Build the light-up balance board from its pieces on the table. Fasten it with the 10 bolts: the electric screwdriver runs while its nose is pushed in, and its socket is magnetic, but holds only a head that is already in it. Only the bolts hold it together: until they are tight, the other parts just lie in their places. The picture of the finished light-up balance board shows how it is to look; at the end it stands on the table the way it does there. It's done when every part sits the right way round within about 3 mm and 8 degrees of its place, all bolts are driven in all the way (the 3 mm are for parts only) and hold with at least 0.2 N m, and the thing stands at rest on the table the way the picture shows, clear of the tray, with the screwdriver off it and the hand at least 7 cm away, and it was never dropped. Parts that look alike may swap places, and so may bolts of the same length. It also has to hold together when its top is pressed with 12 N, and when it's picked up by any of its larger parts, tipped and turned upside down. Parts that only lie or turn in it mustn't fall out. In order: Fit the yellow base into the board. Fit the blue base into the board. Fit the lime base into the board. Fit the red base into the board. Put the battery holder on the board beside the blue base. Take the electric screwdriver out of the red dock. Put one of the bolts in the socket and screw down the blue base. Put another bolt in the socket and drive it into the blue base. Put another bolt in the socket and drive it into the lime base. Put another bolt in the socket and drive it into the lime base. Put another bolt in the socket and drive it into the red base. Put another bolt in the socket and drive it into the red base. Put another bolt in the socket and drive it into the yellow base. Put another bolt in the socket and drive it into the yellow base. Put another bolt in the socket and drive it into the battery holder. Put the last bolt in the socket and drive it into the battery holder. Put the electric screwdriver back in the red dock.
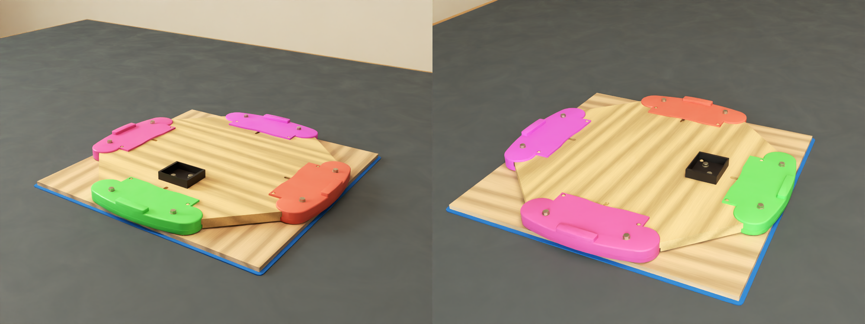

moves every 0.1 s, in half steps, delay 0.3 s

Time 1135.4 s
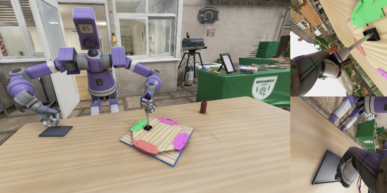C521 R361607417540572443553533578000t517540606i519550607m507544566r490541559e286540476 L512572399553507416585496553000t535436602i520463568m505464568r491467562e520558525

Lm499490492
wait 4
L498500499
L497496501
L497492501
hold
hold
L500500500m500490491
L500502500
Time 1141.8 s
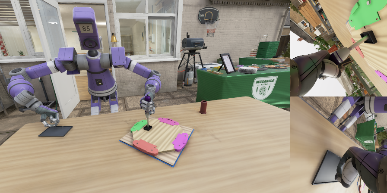C521 R361607417540572443553533578000t517540606i519550607m507544566r490541559e286540476 L512575399553508416585496553000t535436602i520463568m505464568r491467562e519560525

hold
L498510499m500490492
Lr500489491
hold
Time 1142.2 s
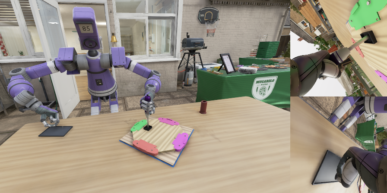C521 R361607417540572443553533578000t517540606i519550607m507544566r490541559e286540476 L512575399553508416585496553000t535436602i520463568m505464568r491467562e519560525

Lm501490492
hold
hold
hold
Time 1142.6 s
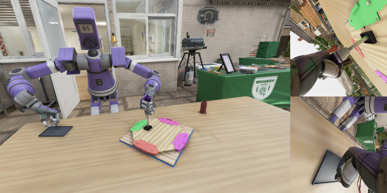C521 R361607417540572443553533578000t517540606i519550607m507544566r490541559e286540476 L511575399553508416585496553000t535436602i520463568m505464568r491467562e519560525

L500510500
hold
Li501493490r499489492
hold
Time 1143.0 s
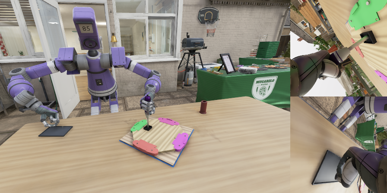C521 R361607417540572443553533578000t517540606i519550607m507544566r490541559e286540476 L512575399554508416584496554000t535436602i520463568m506464567r491467561e519560525

hold
hold
Lm499490492
hold
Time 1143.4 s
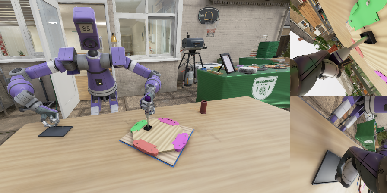C521 R361607417540572443553533578000t517540606i519550607m507544566r490541559e286540476 L512575399553508416585496553000t535436602i520463568m505464568r491467562e519560525

hold
Lr499489492
hold
hold
hold
Lm500490492
hold
hold
hold
hold
Lm501490492
hold
hold
hold
hold
Lm500490492
hold
hold
hold
hold
hold
hold
hold
Lm499490492
hold
hold
hold
hold
hold
hold
Lm500490492
hold
hold
hold
Lm501490492
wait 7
Lm500490491
hold
R502500501502502501500e502494494
R505502504509506504500
R509500505521512506500
R514502514541522511500
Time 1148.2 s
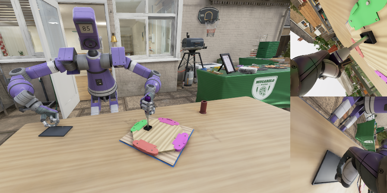C521 R361607417540572443553533578000t517540606i519550607m507544566r490541559e286540476 L512575399553508416585496553000t535436602i520463568m506464568r491467562e519560525

R519504518554532516500 Lm499490492
R522504521561536519500
R522506521559534518500
R521506518559536518500e536514456
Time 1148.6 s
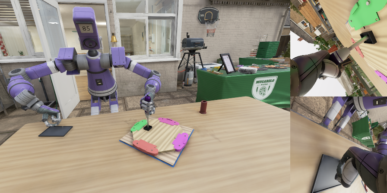C521 R363608420526587459563517576000t517540606i519550607m507544566r490541559e290542470 L512575399553508416585496553000t535436602i520463568m506464568r491467562e519560525

R520508516556534517500
R515510512538522512500
R510514508521512508500 Li500492490
R503514503507506503500 Lm500490492
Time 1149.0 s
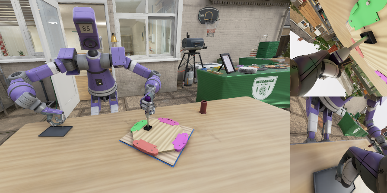C521 R367610425508599494579498561000t517540606i519550607m507544566r490541559e297545462 L512575399553508416585496553000t535436602i520463568m505464568r491467562e519560525

R500516500
R502512494 Lr499489492
R507506492 Li501493490m501490491
R508502490
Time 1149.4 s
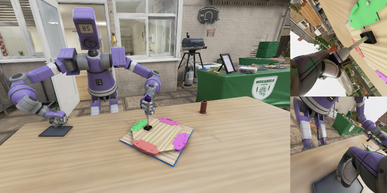C521 R367612427505600503583495555000t517540606i519550607m507544566r490541559e299547460 L512575399553508416585496553000t535436602i519463568m505464568r491467562e519560525

R509500488
R509502488 Li501493490
R509504488
R509504486
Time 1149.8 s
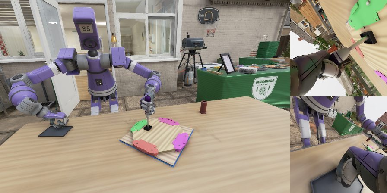C521 R369613425505600503583495556000t517540606i519550607m507544566r490541559e301548459 L512575399553508416585496553000t535436602i520463568m506464568r491467562e519560525

R510502485
R510502485
R509498486
R505490493
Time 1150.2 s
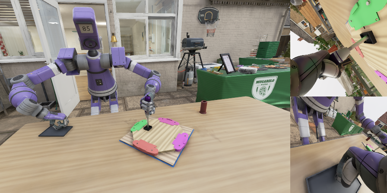C521 R371614422505600503583495556000t517540606i519550607m507544566r490541559e304549457 L512575399553508416585496553000t535436602i520463568m506464568r491467562e519560525

R503484499
R499482502
R499486502 Lm500490492
Li502493490
